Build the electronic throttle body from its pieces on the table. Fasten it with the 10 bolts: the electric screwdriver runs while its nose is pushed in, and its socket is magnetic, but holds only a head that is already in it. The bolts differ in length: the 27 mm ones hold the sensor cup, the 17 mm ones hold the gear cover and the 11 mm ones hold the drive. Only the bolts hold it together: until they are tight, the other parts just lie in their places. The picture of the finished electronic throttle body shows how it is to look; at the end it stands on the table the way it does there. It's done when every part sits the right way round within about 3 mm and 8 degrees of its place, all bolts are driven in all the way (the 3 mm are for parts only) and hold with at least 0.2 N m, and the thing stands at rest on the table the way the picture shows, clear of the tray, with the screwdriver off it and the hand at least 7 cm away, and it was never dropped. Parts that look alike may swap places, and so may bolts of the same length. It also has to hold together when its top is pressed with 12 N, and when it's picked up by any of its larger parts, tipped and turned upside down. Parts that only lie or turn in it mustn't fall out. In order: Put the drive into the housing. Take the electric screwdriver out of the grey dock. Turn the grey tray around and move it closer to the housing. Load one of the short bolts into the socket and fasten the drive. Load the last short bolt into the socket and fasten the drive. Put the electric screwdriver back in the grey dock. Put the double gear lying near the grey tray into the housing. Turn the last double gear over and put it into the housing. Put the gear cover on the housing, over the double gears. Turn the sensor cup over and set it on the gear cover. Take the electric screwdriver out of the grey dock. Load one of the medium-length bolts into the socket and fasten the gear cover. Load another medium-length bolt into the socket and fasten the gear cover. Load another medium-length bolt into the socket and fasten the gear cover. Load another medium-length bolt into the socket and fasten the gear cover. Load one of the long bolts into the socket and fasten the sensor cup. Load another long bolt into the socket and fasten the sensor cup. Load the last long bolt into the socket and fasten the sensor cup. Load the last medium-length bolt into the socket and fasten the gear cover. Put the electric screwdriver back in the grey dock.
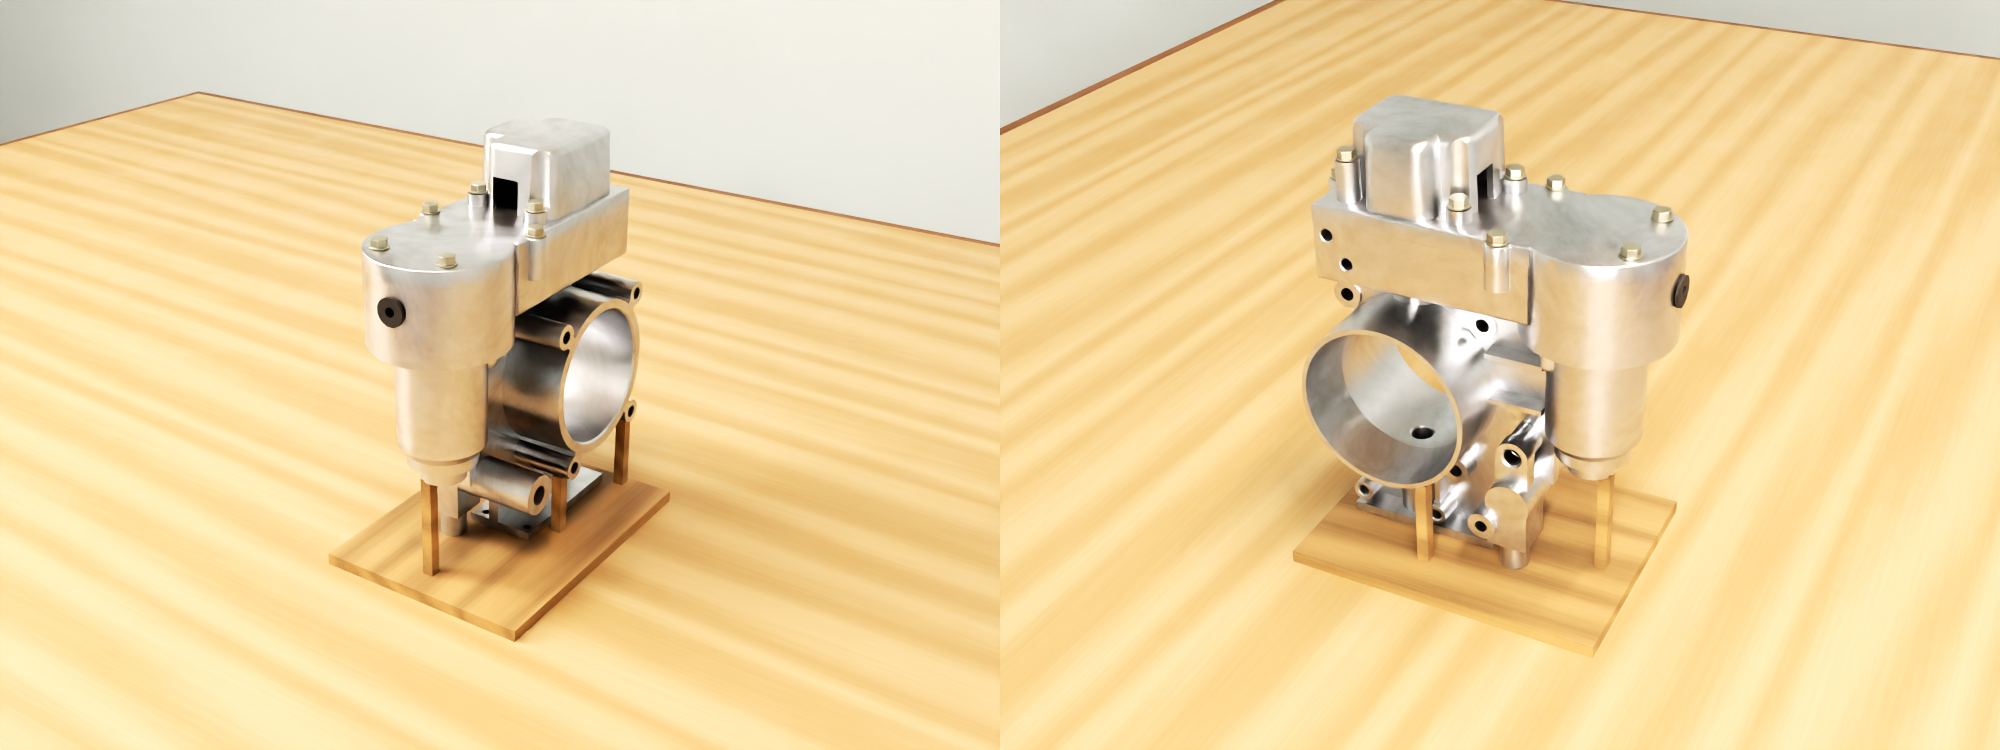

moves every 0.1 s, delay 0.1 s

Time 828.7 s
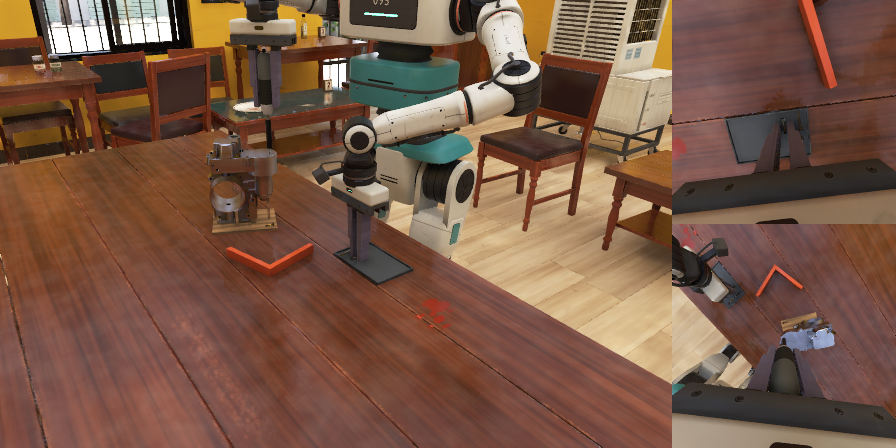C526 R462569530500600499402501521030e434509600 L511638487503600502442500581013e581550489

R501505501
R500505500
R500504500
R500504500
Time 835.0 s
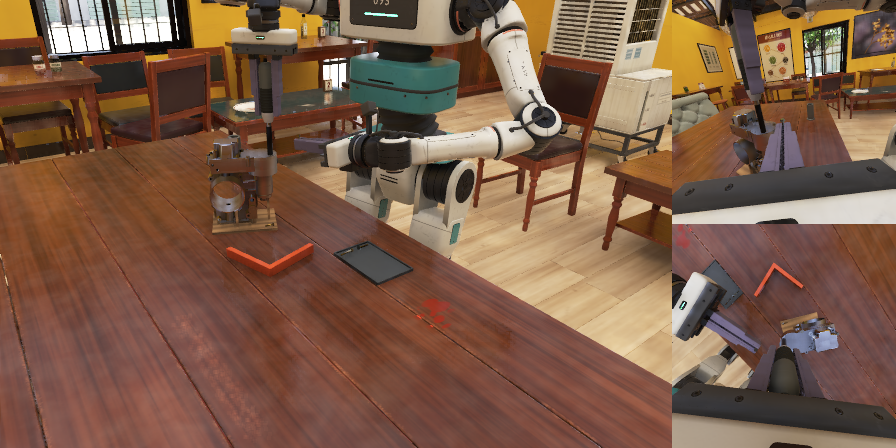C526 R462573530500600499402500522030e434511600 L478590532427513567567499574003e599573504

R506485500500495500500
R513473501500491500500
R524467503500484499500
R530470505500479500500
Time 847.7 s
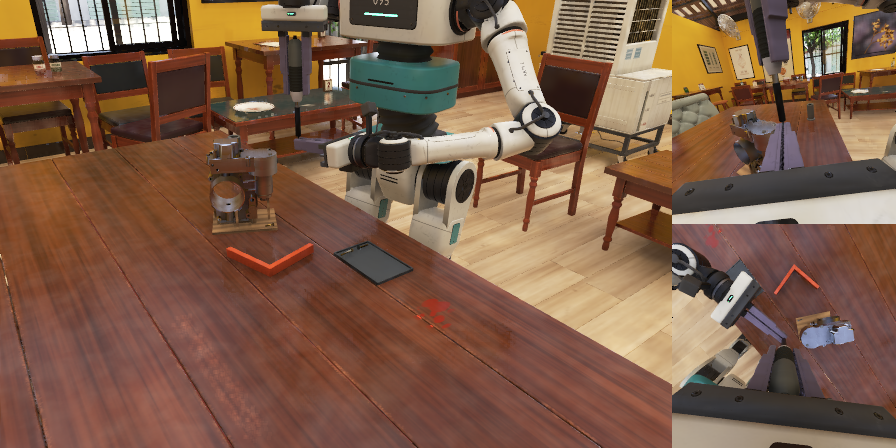C526 R478562532500600499404500528030e439504596 L478589532427513567567500574003e599573505

R500499500500526500500
R499500500500508500500
hold
R500499501
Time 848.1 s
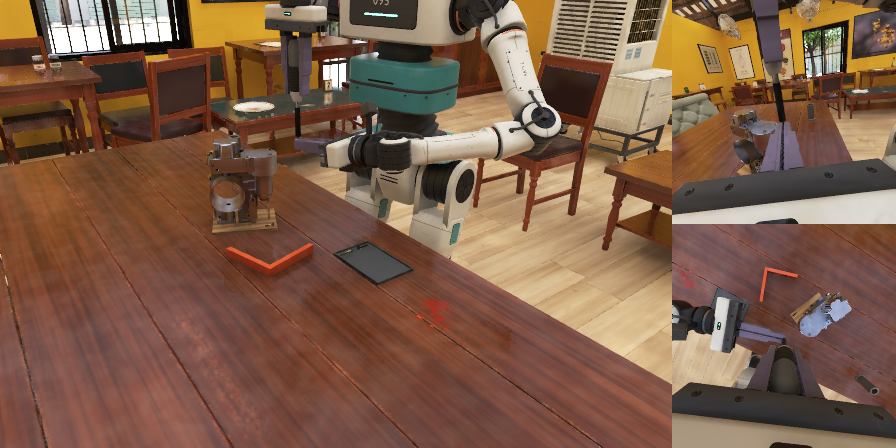C526 R478562531500600499419500558030e439503596 L478590532427513567567499574002e599573505

hold
R500499500
hold
hold
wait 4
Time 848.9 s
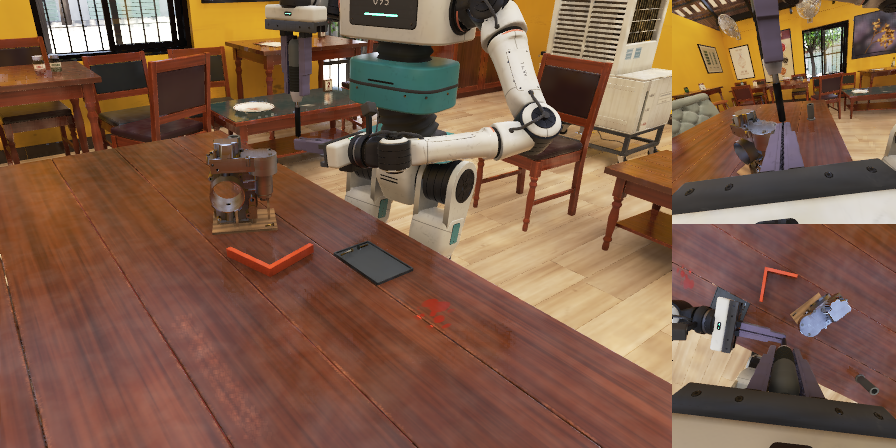C526 R478562531499600499419500558030e439503596 L478590532427513567567500574002e599573505

hold
hold
hold
hold
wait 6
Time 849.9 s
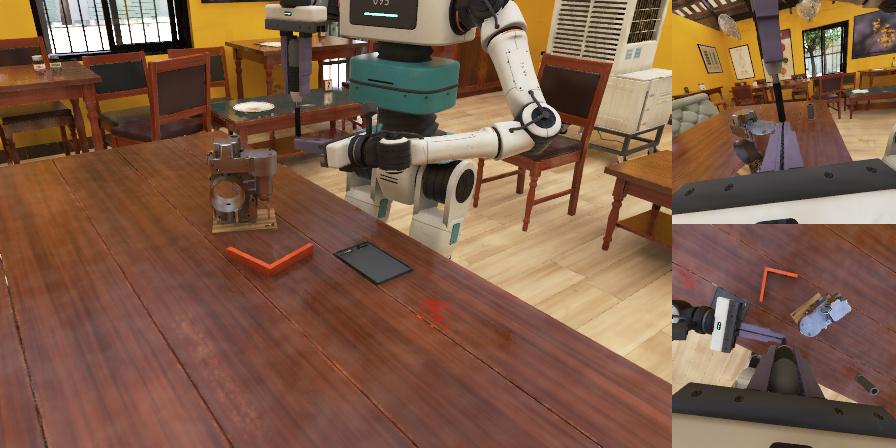C526 R478562531499600499419500558030e439503596 L478590532427513567567500574002e599573505

hold
L500500500500500500515
hold
hold
hold
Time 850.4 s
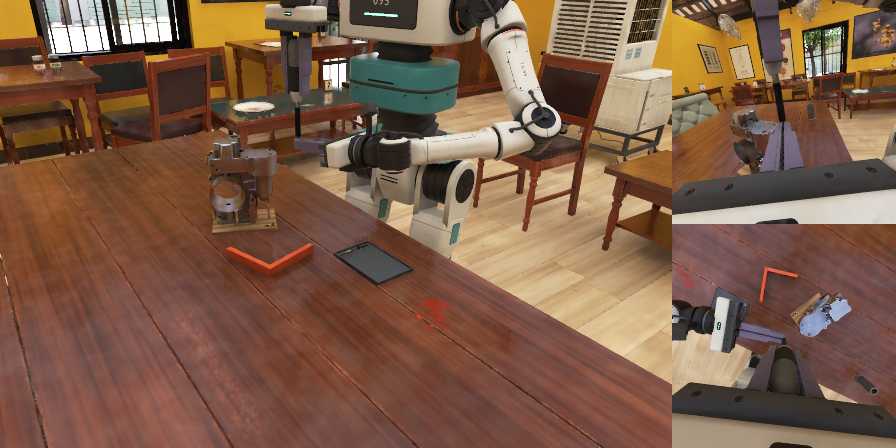C526 R478562531499600499419500558030e439503596 L478590532427513567567500574003e599573505

hold
hold
R500497500 L502500499
R500493500 L504498497
R497488499500499500500 L508499493497501500500
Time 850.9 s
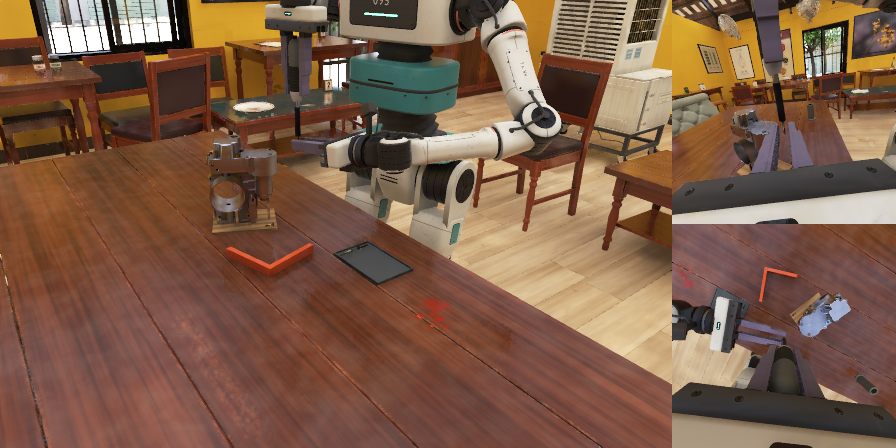C526 R478562531499600499419500558030e439502596 L478590532427513567567500574017e600573505

R490484499500497500500 L513503488492501500500
R479485497500494500500 L514509485486502501503
R467489494500490500500 L512514484479504501500
R459493493500486500500 L510518483473506501500
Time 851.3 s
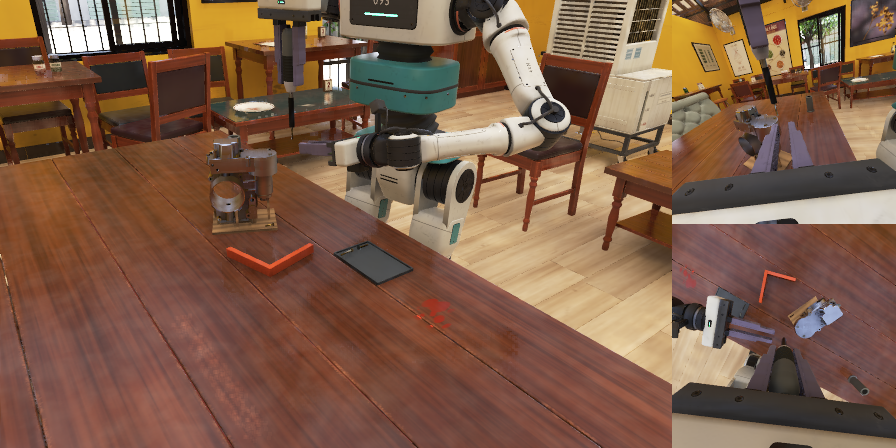C526 R473556531499600499416500554030e439500597 L483591527428520566569509572017e603570503

R456496493500485500500 L510521483471508501500
R458499493499485500500 L510522483470510500503
R461502494499486500500 L511523483470512499495
R468507495500488501500 L510523483471513499494
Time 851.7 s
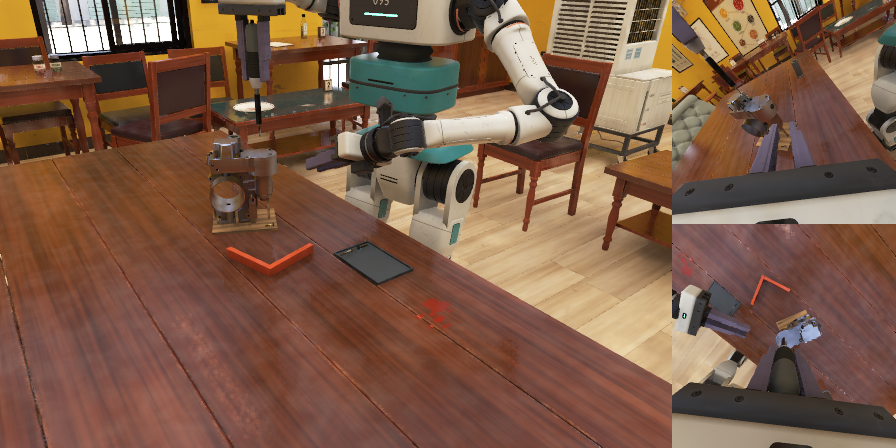C526 R455554528500600499406501534030e436502600 L487600519435546560576538553020e603564498

R478513496500492501500 L510522483471514498500
R488515498500496501500 L510521483472516497504
R496512500 L511521483474518496500
R500506500 L512522483475519495500
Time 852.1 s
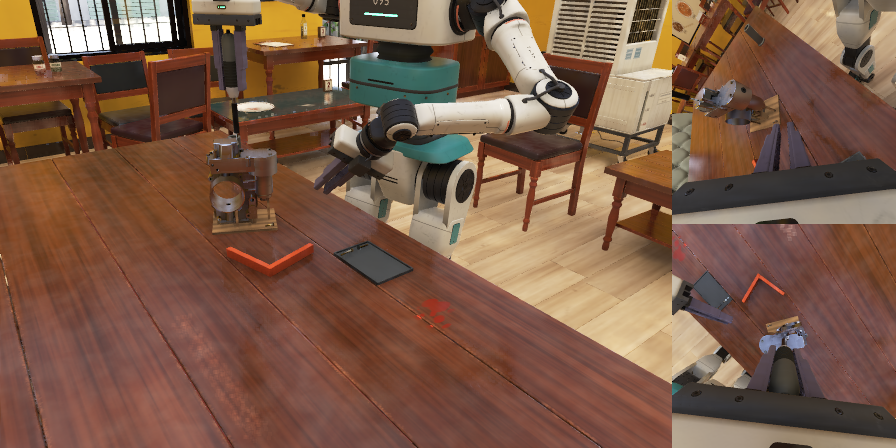C526 R444560527500600499402500522030e435505601 L491610512448571547584552514013e600559494

R501502500 L512522482475520495500
L512521481477521493500
L512519479478521492500
R500499500 L512519480479522491500
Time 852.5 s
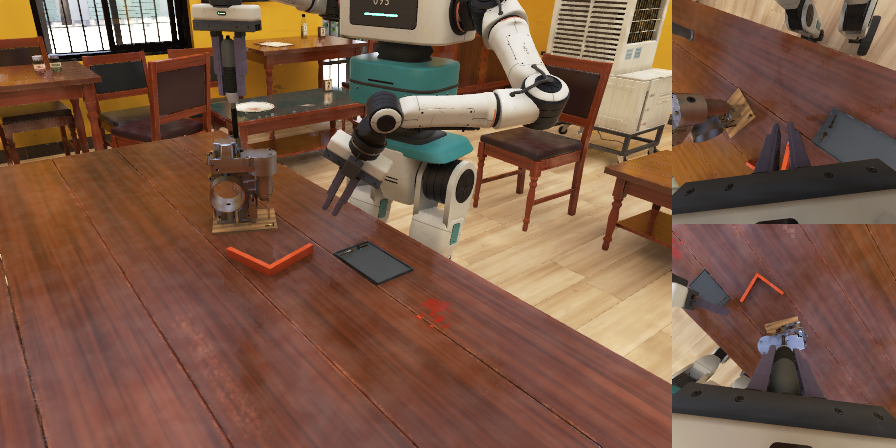C526 R444562527500600499402500522030e435506601 L497620504466589530585543469013e594556492

L513520481481523489500
L512519482483523489500
L510516483485521490500
L508511487488516491500
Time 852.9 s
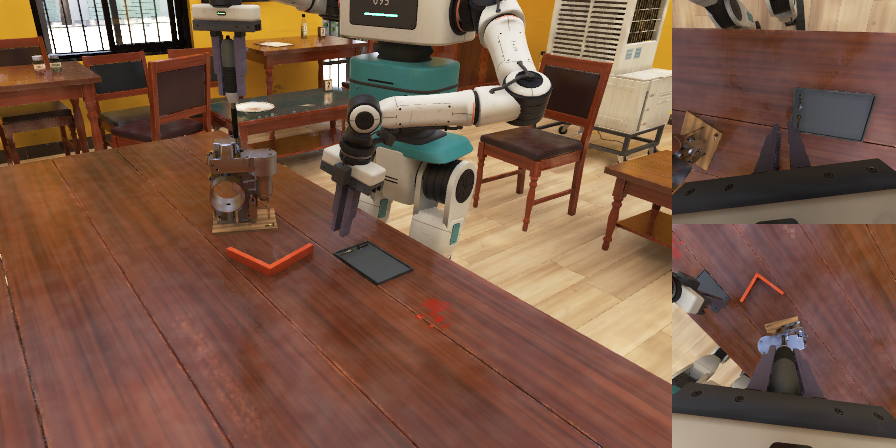C526 R444562527500600499402500522030e435506601 L502628495487599510571517431013e585554491

L506507492492510494500
L503504496496506497500
hold
hold
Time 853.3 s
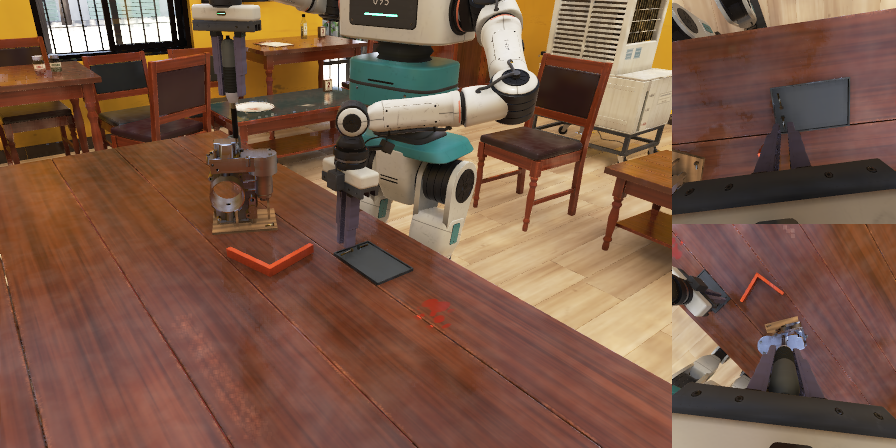C526 R444562527500600499402500522030e435506601 L504632491497600499558501418013e581554491

hold
hold
hold
hold
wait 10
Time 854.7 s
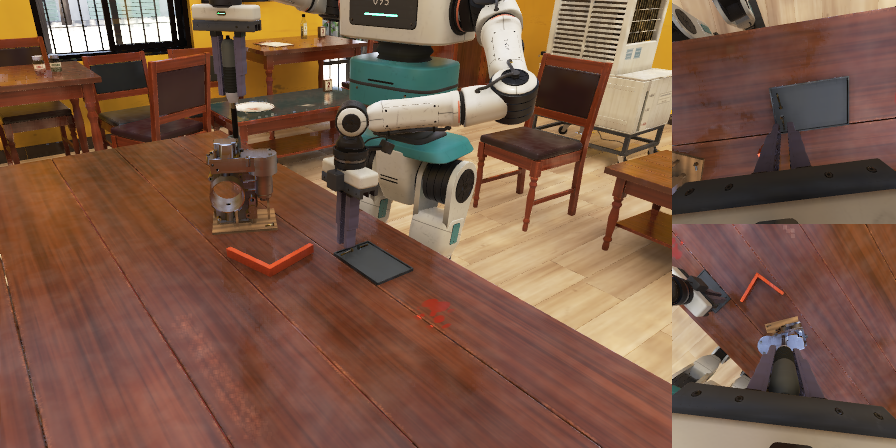C526 R444562527500600499402500522030e435506601 L504632491497600499558501418013e581554491

hold
hold
hold
hold
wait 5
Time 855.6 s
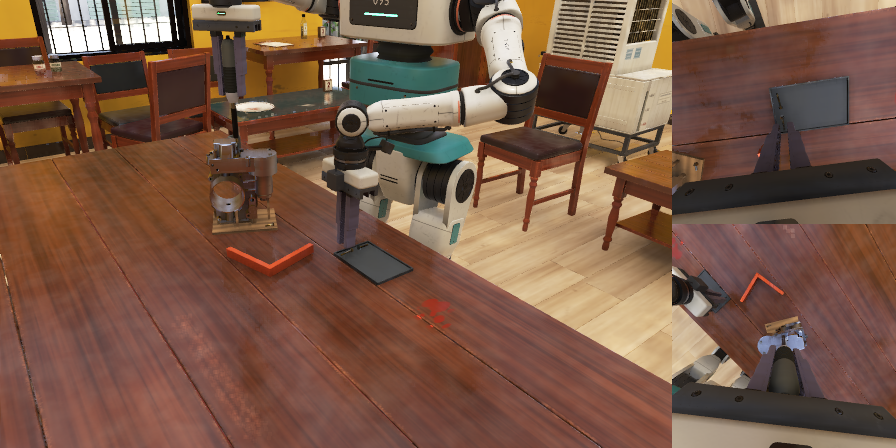C526 R444562527500600499402500522030e435506601 L504632491497600499558501418013e581554491

hold
hold
hold
hold
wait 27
